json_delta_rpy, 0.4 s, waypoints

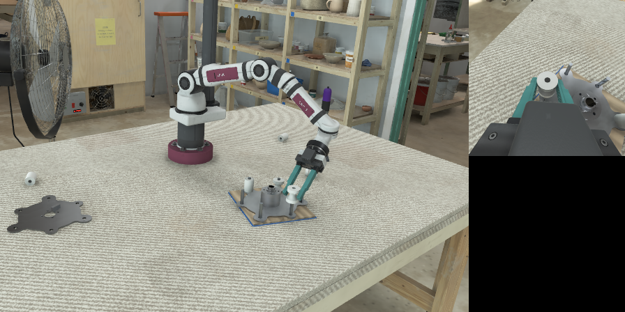R 551 -21 842, 20 -76 -62, -97 -25 -1, 35. Camera 1332 -920 1419, -70 60 -37, 63 77 6

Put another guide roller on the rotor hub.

{"arm": {"position": {"x": 0.4, "y": 0.0, "z": -3.4}, "rotation": {"roll": 0.1, "pitch": 0.3, "yaw": 0.1}, "grip": 0.33}}
